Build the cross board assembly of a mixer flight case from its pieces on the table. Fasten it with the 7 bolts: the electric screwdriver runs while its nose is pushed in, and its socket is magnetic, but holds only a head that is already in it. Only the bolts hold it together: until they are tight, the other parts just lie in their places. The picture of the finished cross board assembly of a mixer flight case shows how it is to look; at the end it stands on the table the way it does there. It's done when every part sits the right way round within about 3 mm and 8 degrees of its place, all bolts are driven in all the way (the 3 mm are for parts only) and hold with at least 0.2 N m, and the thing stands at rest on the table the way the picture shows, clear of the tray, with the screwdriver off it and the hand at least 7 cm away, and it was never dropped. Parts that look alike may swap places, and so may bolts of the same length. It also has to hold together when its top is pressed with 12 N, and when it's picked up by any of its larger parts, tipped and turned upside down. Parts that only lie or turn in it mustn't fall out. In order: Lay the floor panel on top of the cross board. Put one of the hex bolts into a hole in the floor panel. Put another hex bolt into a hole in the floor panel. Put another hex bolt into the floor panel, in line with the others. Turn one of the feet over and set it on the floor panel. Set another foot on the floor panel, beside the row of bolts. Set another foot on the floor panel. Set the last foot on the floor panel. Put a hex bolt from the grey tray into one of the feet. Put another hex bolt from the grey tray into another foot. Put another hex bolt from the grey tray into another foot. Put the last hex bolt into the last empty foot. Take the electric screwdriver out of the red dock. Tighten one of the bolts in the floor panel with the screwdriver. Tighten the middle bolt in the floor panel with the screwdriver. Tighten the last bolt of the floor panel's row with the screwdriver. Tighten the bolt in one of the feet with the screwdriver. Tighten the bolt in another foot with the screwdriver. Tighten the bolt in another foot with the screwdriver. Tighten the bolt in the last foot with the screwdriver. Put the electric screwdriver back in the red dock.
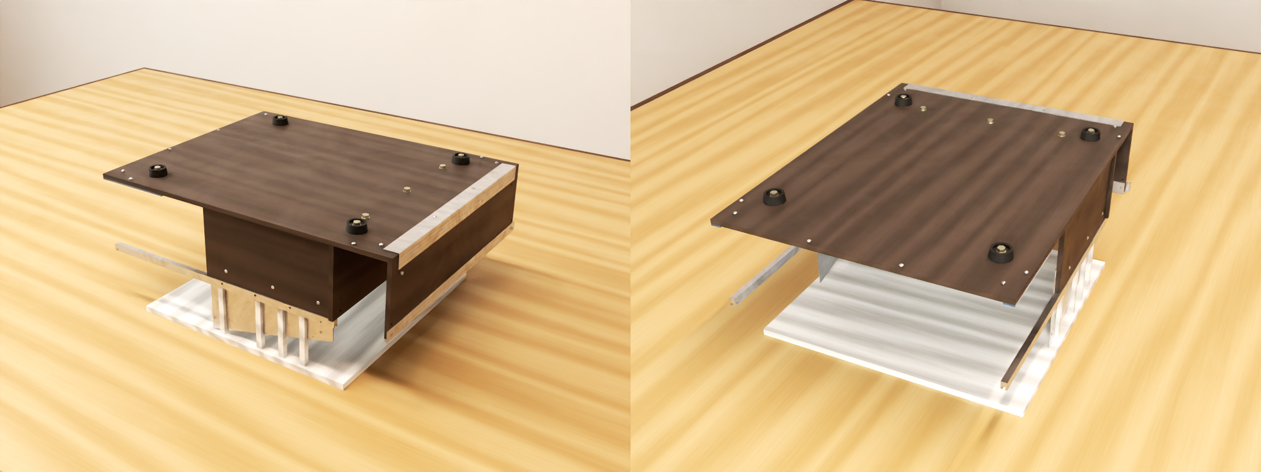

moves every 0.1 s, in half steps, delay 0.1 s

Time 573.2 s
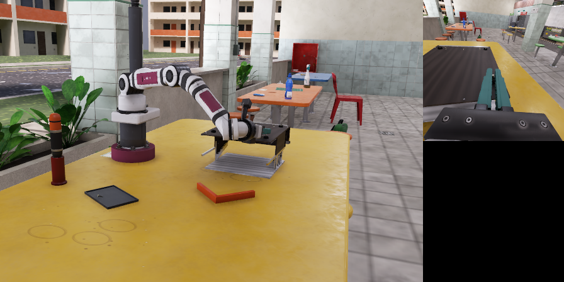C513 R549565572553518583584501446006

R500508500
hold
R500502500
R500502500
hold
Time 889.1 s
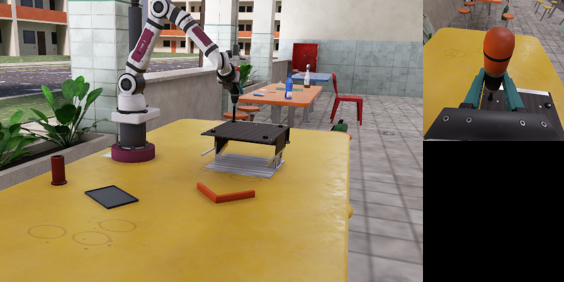C513 R526542646529551581594500466034

hold
hold
R500504500
hold
hold
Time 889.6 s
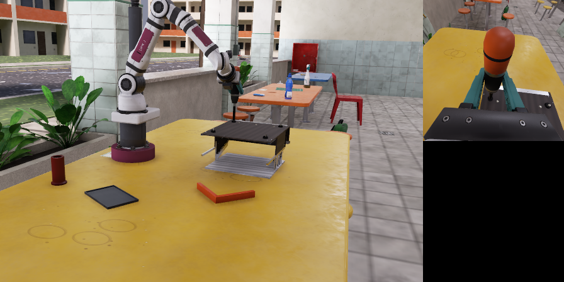C513 R526542646529551581594500466034

R500504500
hold
hold
R500504500
hold
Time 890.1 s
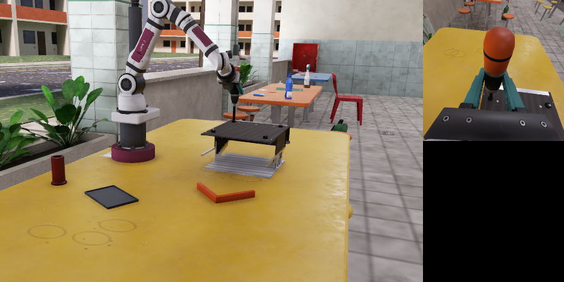C513 R526542646529550581594500466034

hold
hold
R500504500
hold
hold
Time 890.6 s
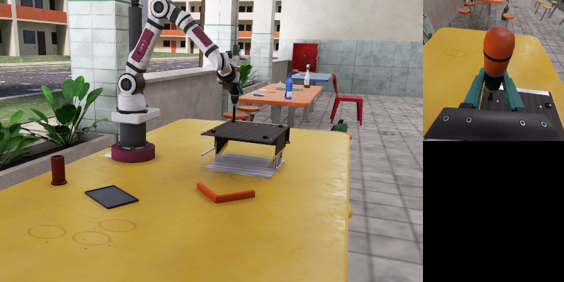C513 R526542646529550581594500466034

R500504500
hold
hold
hold
R500504500
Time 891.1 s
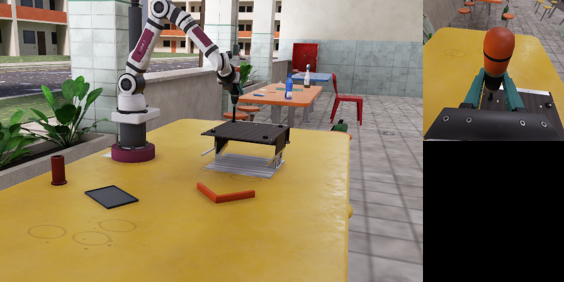C513 R526542646529550581594500466034

hold
hold
hold
R500504500
hold
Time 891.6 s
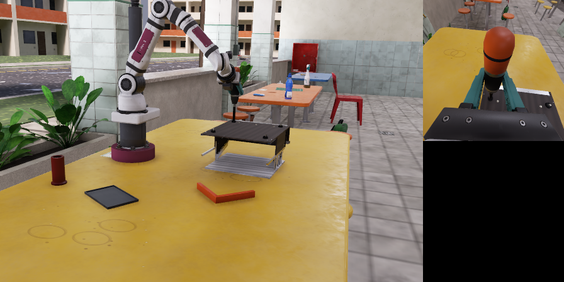C513 R526542646529550581594500466034

hold
hold
R500504500
hold
hold
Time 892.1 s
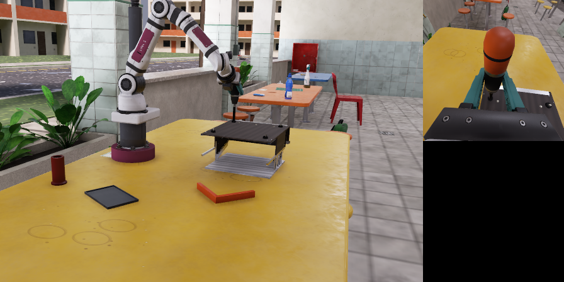C513 R526543646529550581594500466034

R499504502
hold
R500504500
hold
hold
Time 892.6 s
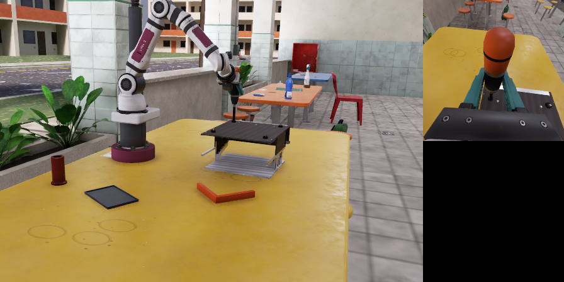C513 R526543646529551581594500467034

hold
hold
hold
hold
hold
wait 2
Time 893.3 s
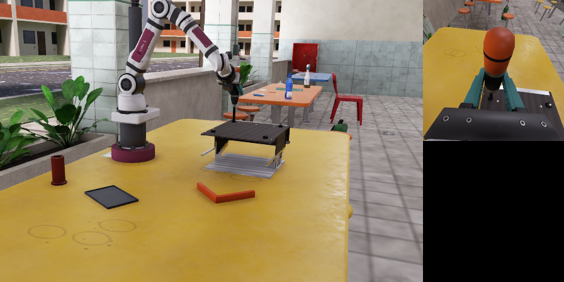C513 R526543646529550581594500466034

hold
hold
hold
hold
hold
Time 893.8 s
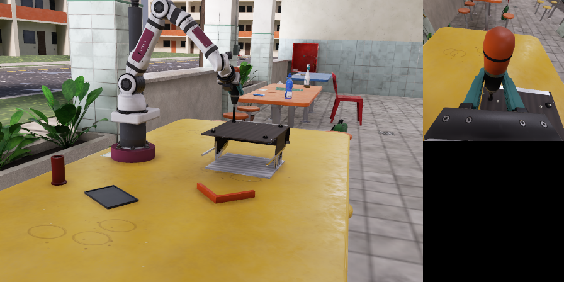C513 R526543646529550581594500466034

hold
hold
hold
hold
hold
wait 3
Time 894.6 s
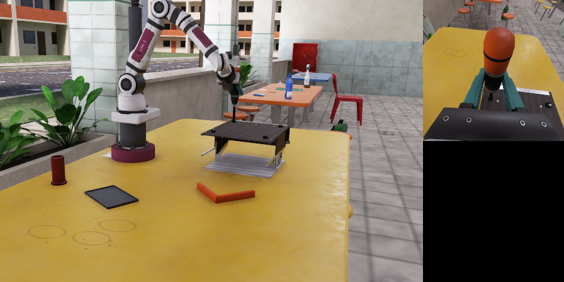C513 R526543646529550581594500466034

hold
hold
hold
hold
hold
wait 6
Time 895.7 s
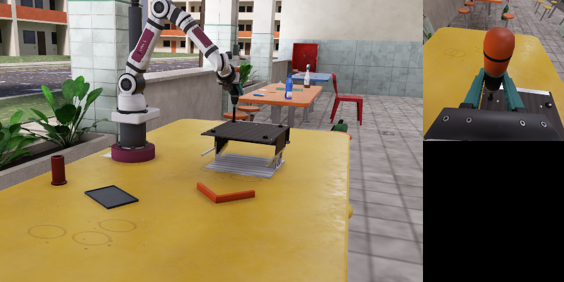C513 R526543646529550581594500466034

hold
hold
hold
hold
hold
